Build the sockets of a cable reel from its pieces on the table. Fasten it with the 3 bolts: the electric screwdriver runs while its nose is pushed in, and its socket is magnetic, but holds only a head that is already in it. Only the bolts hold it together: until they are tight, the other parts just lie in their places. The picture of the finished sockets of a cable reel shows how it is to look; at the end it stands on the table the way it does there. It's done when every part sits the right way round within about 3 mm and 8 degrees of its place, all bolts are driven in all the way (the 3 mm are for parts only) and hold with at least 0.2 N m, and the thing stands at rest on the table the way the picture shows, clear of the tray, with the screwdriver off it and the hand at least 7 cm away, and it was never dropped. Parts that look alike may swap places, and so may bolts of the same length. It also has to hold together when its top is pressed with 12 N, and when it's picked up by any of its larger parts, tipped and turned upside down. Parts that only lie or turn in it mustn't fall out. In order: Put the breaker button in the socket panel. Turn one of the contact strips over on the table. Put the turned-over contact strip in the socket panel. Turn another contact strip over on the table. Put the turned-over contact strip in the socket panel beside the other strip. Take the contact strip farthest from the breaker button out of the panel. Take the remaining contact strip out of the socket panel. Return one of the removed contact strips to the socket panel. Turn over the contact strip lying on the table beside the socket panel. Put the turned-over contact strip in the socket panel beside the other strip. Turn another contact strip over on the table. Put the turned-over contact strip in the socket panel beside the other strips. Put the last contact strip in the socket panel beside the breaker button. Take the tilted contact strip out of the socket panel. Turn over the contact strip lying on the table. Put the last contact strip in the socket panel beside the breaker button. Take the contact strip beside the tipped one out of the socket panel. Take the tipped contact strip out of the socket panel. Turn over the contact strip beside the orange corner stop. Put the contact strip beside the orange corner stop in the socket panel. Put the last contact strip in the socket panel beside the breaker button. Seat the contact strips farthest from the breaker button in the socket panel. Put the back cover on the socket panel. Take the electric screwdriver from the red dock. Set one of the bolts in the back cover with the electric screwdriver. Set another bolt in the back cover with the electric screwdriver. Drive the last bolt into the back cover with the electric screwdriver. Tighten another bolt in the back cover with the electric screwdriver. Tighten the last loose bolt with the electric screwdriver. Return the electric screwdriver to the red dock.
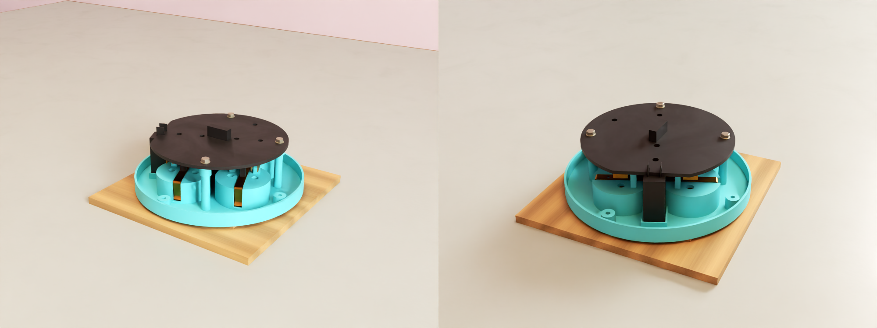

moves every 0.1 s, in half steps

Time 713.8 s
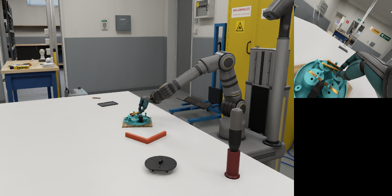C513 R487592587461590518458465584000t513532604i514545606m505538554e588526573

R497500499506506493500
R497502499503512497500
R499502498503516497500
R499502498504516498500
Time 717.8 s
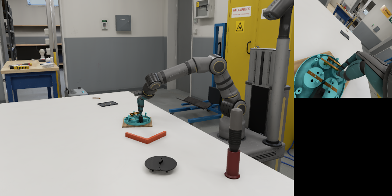C513 R487593587490599502468494595000t514533604i514546606m505538554e578530572

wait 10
Rt501506498
hold
hold
hold
hold
hold
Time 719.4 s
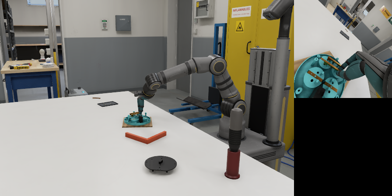C513 R487593587490599503468494595000t514532604i514546606m505538554e578530572

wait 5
Ri501492497
Rt500505498i500494498
R500500500500494500500t500502500i500498500
R500498500500490500500t501500500i500501500
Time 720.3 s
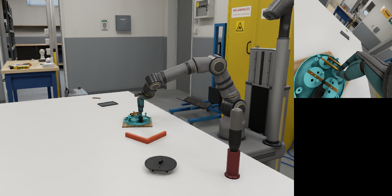C513 R487593587490599503467494594000t513532605i514546606m505538554e578530572

R501498502500486500500t500499500i500501500
R500498500500484500500t500498500i500502500
Rt500498500i500503500
Rt500498500
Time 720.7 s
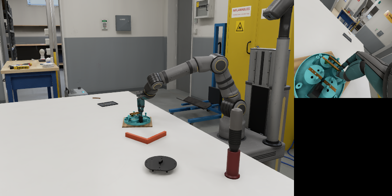C513 R487593587490599502459494591001t513530605i514549606m505538554e580529573

Rt500500499
Ri500502500m500500502
Rt499500500m500499503
Ri499500499
Rm500498504
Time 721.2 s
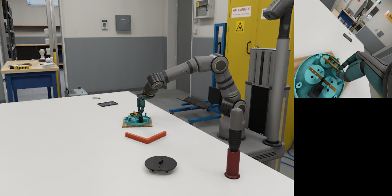C513 R487593587490599502459494591002t513529604i513550606m505537557e580529573

hold
Rm500499503
R502498504m500500502
R507498506
